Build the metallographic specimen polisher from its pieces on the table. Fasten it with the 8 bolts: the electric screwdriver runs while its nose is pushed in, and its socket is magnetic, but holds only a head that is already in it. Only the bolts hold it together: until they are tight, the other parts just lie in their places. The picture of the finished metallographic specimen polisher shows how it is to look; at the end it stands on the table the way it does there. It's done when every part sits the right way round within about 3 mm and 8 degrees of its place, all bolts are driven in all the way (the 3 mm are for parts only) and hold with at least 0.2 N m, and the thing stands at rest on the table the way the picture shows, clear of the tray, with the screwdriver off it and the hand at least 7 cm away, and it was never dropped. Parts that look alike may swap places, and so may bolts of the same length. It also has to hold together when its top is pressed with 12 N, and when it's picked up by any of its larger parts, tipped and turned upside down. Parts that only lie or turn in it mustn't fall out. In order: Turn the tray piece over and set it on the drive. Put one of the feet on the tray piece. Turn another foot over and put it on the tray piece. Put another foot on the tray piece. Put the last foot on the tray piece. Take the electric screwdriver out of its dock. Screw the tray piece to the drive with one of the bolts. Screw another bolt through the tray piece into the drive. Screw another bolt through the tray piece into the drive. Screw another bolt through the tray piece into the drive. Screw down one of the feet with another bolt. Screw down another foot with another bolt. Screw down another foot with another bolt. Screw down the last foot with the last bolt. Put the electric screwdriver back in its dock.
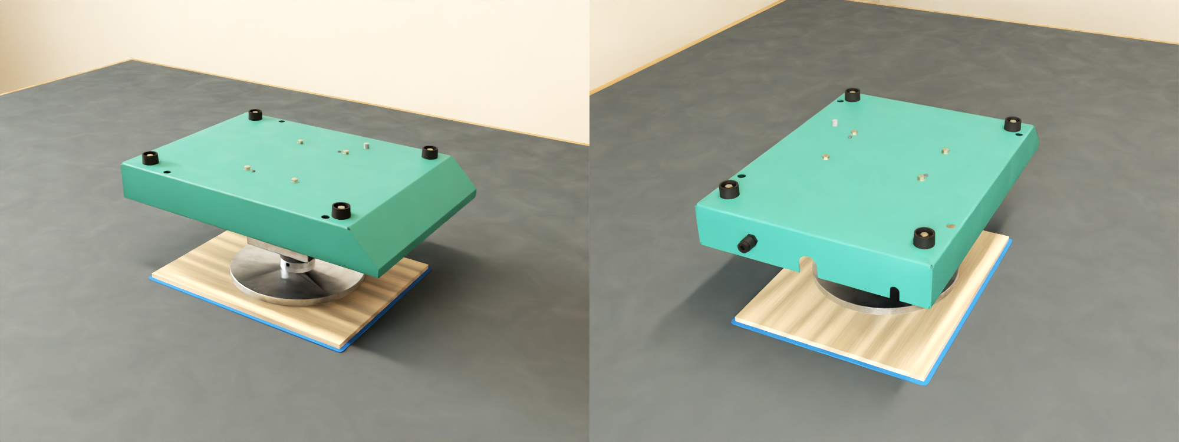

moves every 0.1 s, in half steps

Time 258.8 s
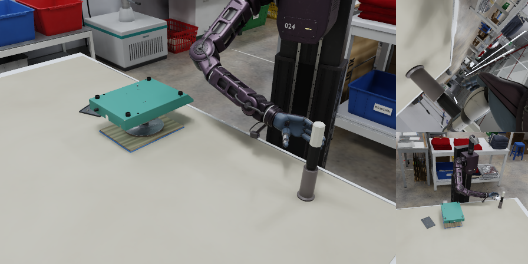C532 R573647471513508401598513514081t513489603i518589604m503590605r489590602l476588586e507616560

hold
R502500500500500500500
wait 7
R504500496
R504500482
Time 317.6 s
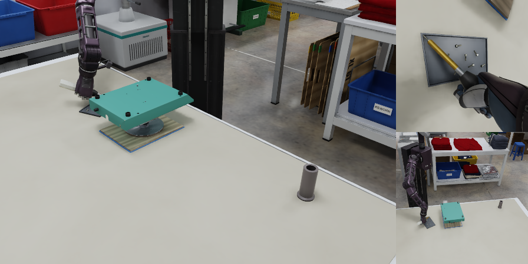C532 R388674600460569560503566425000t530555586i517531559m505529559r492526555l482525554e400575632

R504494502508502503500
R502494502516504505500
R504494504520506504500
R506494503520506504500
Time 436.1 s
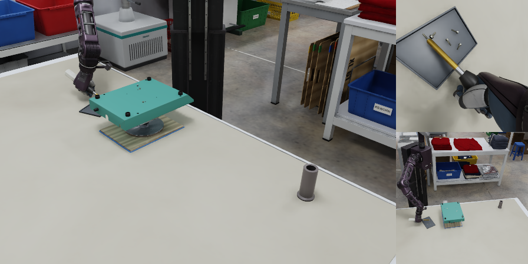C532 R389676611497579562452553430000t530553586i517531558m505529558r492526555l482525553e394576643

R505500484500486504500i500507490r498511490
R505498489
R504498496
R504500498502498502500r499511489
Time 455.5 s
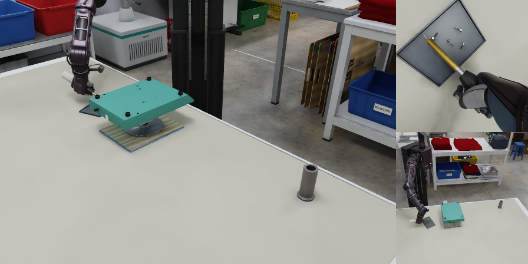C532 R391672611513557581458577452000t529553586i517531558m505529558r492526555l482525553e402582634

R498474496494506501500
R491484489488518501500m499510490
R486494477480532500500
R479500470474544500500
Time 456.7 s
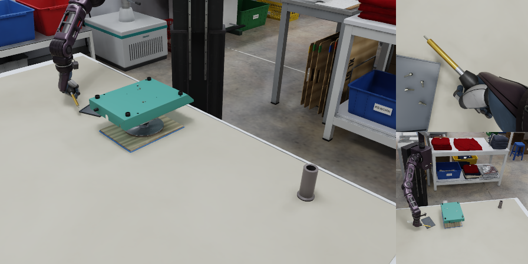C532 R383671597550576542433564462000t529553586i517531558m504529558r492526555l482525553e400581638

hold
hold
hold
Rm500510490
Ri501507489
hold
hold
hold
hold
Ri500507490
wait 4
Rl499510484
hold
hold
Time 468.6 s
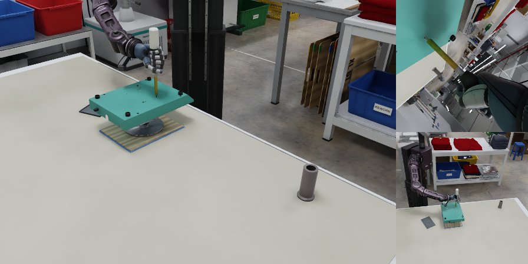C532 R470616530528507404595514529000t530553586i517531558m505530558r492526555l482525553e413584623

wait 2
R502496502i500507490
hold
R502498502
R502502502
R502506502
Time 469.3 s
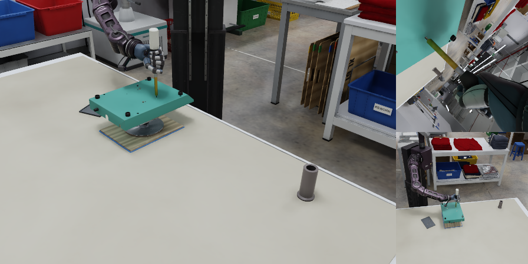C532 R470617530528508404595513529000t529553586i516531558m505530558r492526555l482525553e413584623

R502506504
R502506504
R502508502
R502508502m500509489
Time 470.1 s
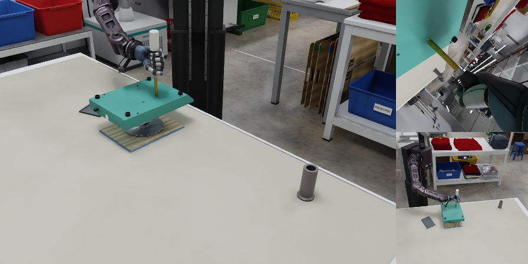C532 R470618530528508404595514529000t529553586i516531558m505529558r492526555l482525553e414585622

Ri501507490
Rm499510490
hold
R502506504
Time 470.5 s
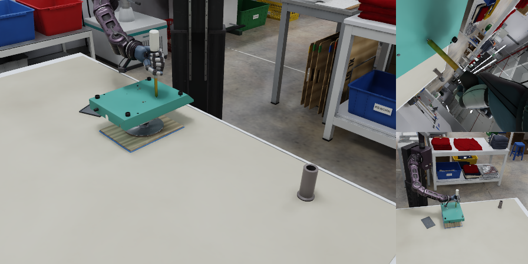C532 R470618530528508404595514529000t529553586i516531558m504529558r492526555l482525553e414585622

hold
Rm500510490
R502506502
hold
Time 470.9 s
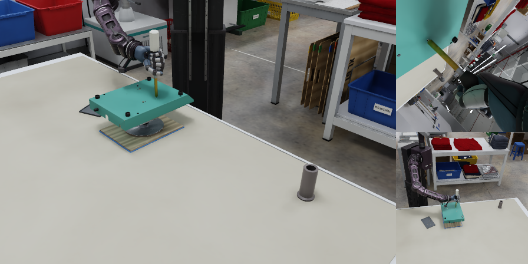C532 R470618530528508404595514529000t529553586i516531558m504529558r492526555l482525553e414585622

R502506504
hold
hold
R502506504i502507490
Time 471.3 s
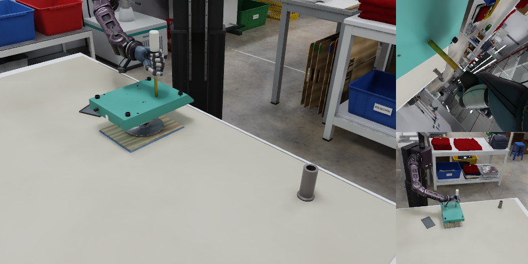C532 R470618530528508404595514529000t529553586i516531558m504529558r492526555l482525553e414585622

Rm500510490
R502508502
hold
R502506504
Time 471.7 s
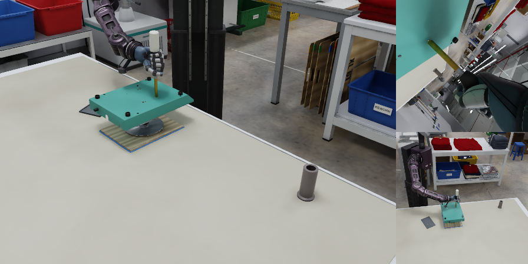C532 R470619530528508404595514529000t530553586i517531558m505529558r492526555l482525553e414585622

hold
Ri501507490
hold
R502508504
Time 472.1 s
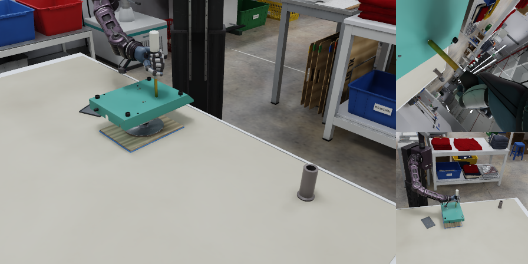C532 R470618530528508404595514529000t530553586i517531558m505529558r492526555l482525553e414585622

hold
hold
Ri500508490
hold
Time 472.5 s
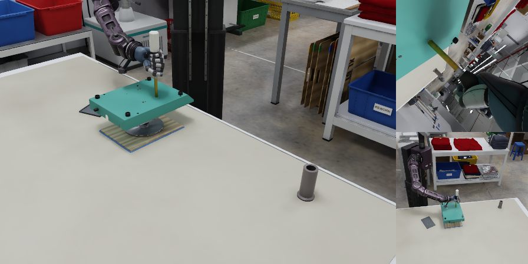C532 R470619530528508404595514529000t530553586i517531558m505529558r492526555l482525553e414585623

hold
hold
hold
hold
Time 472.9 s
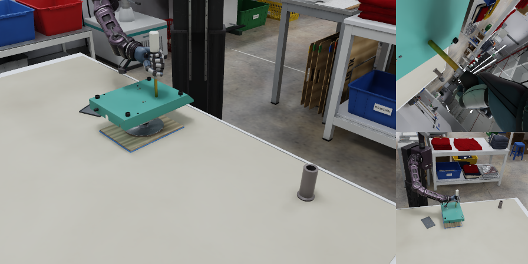C532 R470619530528508404595514529000t529553586i516531558m505529558r492526555l482525553e414585623

R502508502
hold
Ri501507489
hold
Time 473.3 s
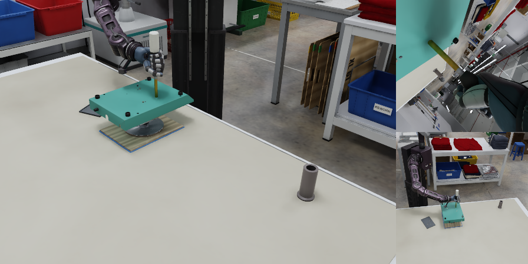C532 R470619530528508404595514529000t529553586i516531558m505529558r492526555l482525553e414585622

hold
R502506504
Rr499511489
Ri502507490
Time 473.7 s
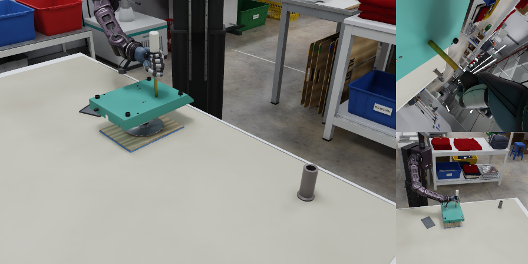C532 R470619530528508404595514529000t529553586i516531558m504530558r492526555l482525554e414585622

Rm500510490
R502508502
hold
hold
R502508502
hold
Ri501507489
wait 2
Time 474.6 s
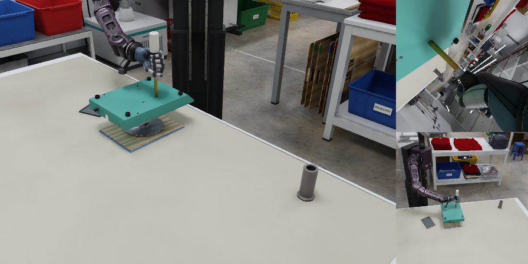C532 R470619530528508404595513529000t530553586i517531558m505530558r492526555l482525553e414585622

hold
hold
Ri500507490e505516508
R502500502
R502490502r499511488
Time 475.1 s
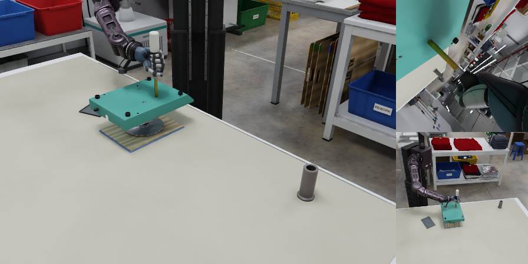C532 R470619530528508404595514529000t529553586i516531558m505530558r492526555l482525553e415586623

R500482502
R502478502
R502480504
hold
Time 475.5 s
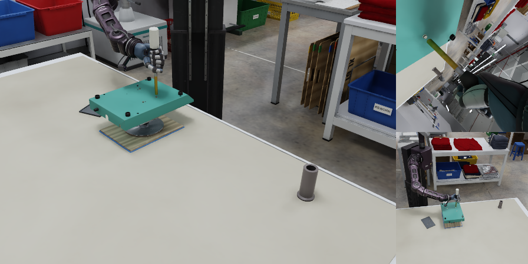C532 R470616530528508404595513529000t529553586i516531558m505530558r493526555l482525553e413585623

Ri501507489
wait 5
R500498502
hold
Rl500510484
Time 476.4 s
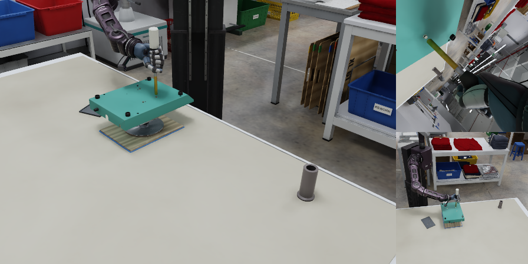C532 R470616530528508404595513529000t529553586i517531558m505530558r493526555l482525553e413585623

hold
hold
hold
hold
hold
hold
Rr498511489
Rm500509489l499510485
hold
hold
hold
hold
hold
hold
Rm499510490
hold
hold
Rm500510490
Ri502507490
hold
Rr499511489
hold
Ri501507490
hold
hold
hold
hold
Ri500507490
Rl499510485
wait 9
Rm500510491
hold
Ri501507490
hold
hold
hold
hold
R503488506500498502500
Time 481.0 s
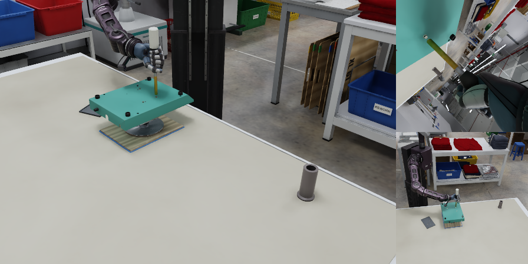C532 R470616530528508404595514529000t529553586i517531558m505530558r492526555l482525553e413585623

R499472512499494506500
R493460529495484512500m499510490
R487460551492472521500
R478474572491460529500
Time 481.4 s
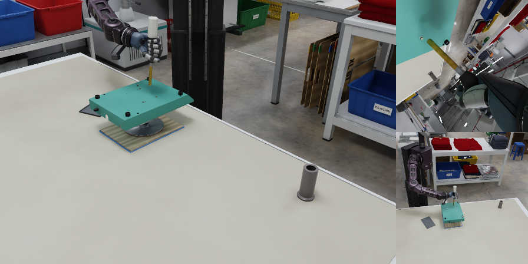C532 R468608538541507409587526541000t529553586i517531558m504530558r492526555l482525553e407578625

R474496585487452535500
R470516589487450537500
R468528591487448537500
R468534589487450535500
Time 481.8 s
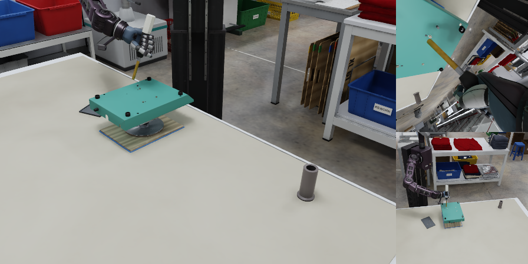C532 R462613557568513428558551564000t529553586i517531558m504530558r492526555l482525553e398569631

R468542589489452535500m500510490
R466546587489452535500
R464548586489452535500
R463552582489456533500
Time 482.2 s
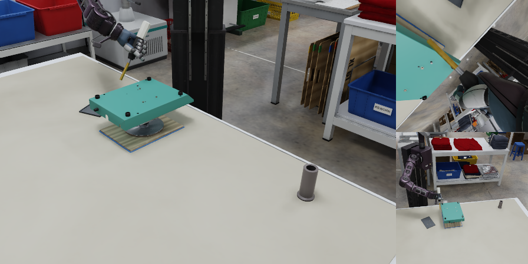C532 R455623576584526452520568571000t529553586i517531558m504530558r492526555l482525553e394566637

R463556578491458533500e488488517
R463556576491458531500
R461558574491458531500
R461560574491460531500
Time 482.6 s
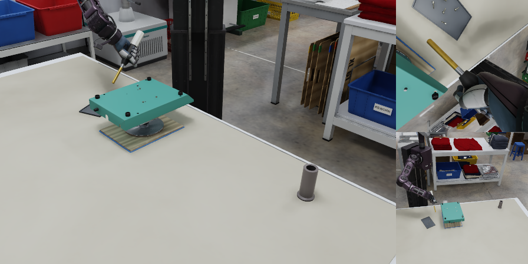C532 R446636592587542475483574565000t529553586i517531558m504530558r492526555l482525553e391565641

R460562570491460531500m501509489
R462564564491462529500
R459568562490464527500
R461572558492468527500
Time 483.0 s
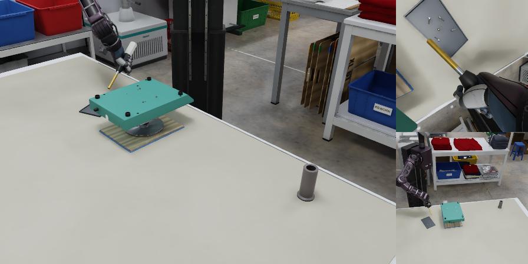C532 R437651606582557494453572551000t529553586i517531558m505529558r492526555l482525553e390566645

R465578551492470525500
R472578543494474521500e509520491
R479572532495482516500m499510490
R488558519497490510500
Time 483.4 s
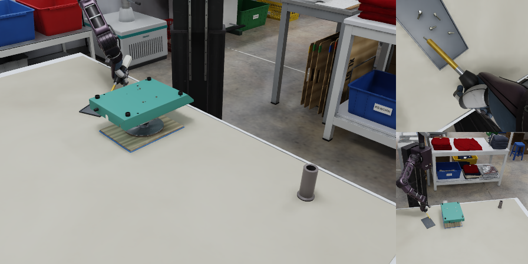C532 R432668615574567505437567538000t529553586i517531558m505529558r492526555l482525553e392571643

R495544511499496506500
R498526504
R500510502
R500500502500500502500
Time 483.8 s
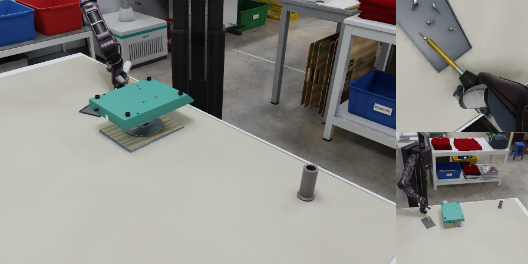C532 R431673616573568505435567537000t529553586i517531558m504529558r492526555l482525553e394575642

hold
R502498500
hold
hold
hold
hold
hold
hold
Rm500510490
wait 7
Ri502507489
hold
hold
hold
Ri501507489
hold
hold
hold
hold
Ri500507489
hold
hold
hold
hold
R496496498498500502500
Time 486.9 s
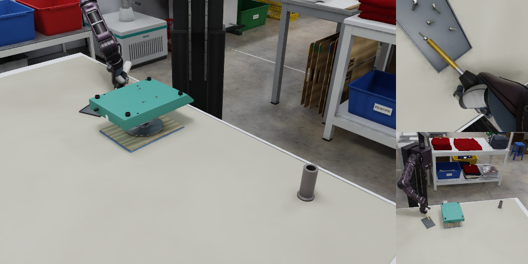C532 R431673616573568505435566537000t529553586i516531558m505529558r492526555l482525553e394575642

R489496495
R487498493
R489502493
R496504496i501507490
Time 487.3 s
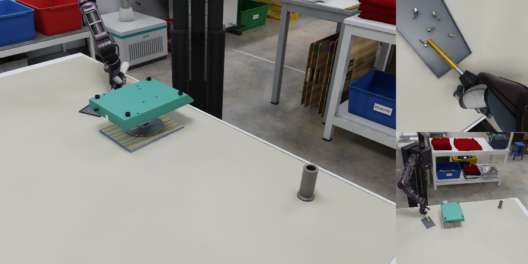C532 R428674614573569505435566537000t529553586i516531558m505529558r492526555l482525553e394574642

R504502498
R508500499
R510496501
R511494505500502502500
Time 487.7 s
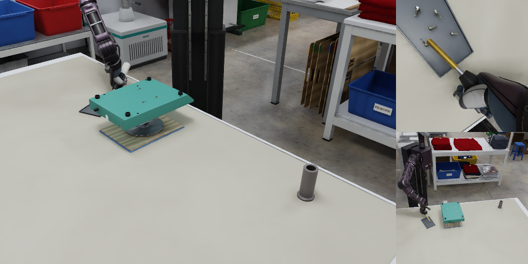C532 R429674614573569505435566537000t529553586i517531558m505529558r492526555l482525553e394575641

R509492511
R515494509500506500500
R526496496500514500500
R527498490500514500500
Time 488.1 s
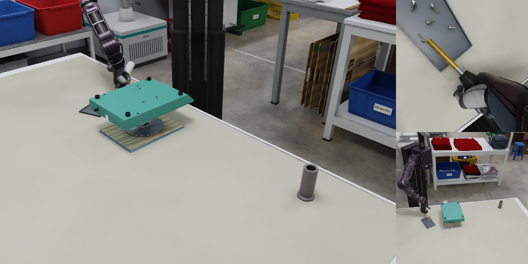C532 R433673615573569501437566540000t529553586i517531558m505529558r492526555l482525553e394575642

hold
hold
hold
hold
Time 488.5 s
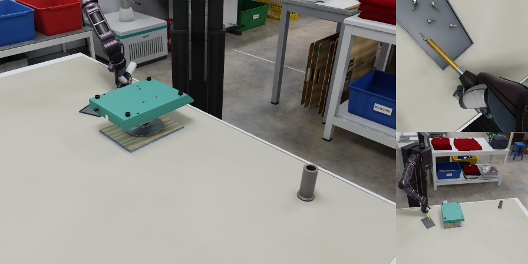C532 R434673614573568499438567542000t529553586i517531558m505529558r492526555l482525553e394575641

hold
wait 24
R504498500500502502500
R513500493503510508500
R521502488505516512500
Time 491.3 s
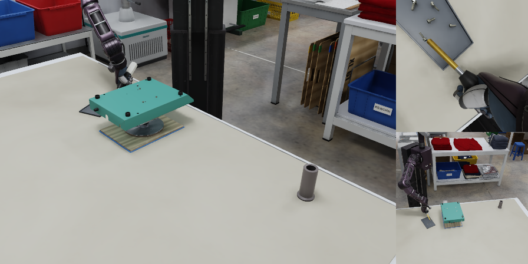C532 R435674613572570497438565544000t529553586i517531558m505529558r492526555l482525553e395576640

R517504490505512508500
R508504497
hold
R500498502500500502500
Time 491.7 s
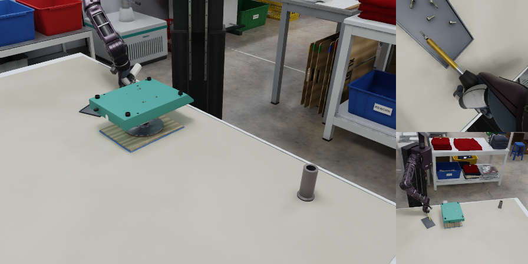C532 R437675611569572495439562549000t529553586i517531558m505529558r492526555l482525553e397577638

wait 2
R502498502
hold
R502500502
hold
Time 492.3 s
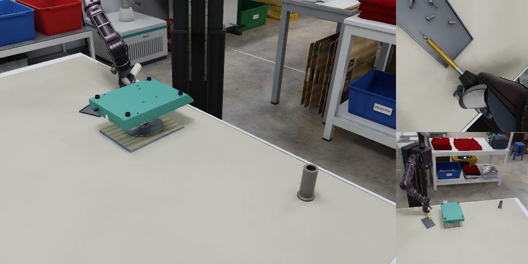C532 R437675612569572495439562549000t529553586i517531558m505529558r492526555l482525553e397577638

hold
Ri502507490
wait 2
R500500500
Rl499510484
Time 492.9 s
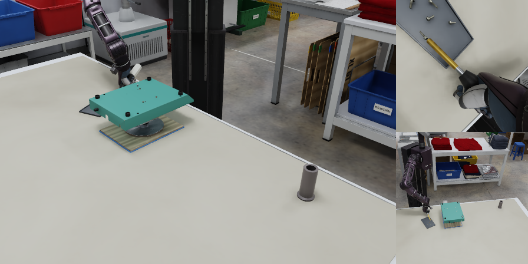C532 R437675612569573494438562549000t530553586i517531558m505529558r492526555l482525553e397577638

Ri501508490
R502498502
hold
hold
Ri500508490
hold
hold
hold
hold
hold
hold
hold
hold
Ri501507490
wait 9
Rl500510485
hold
hold
Ri502507490
hold
R502498498502502500500
R499496492
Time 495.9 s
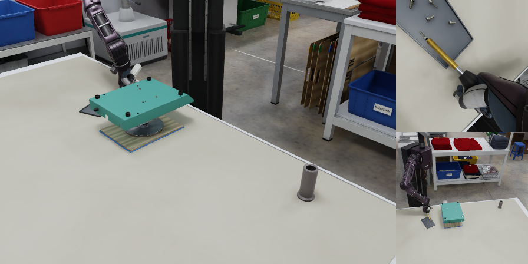C532 R437675612569573494439562549000t530553586i517531558m505529558r492526555l482525553e397577638

R497496486502502498500l499510485
R495496484i501508490
R493498485502500500500
R492498483
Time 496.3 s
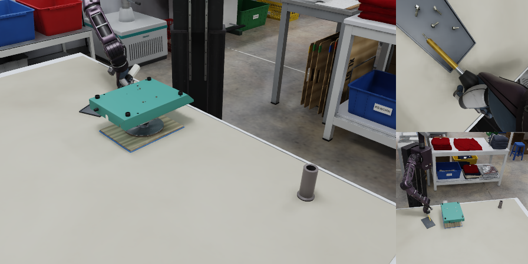C532 R436675608569572494440562550000t530553586i517531558m505529558r492526555l482525553e397577637

R492498483
R492498483i500508490
R493498485
R493498485
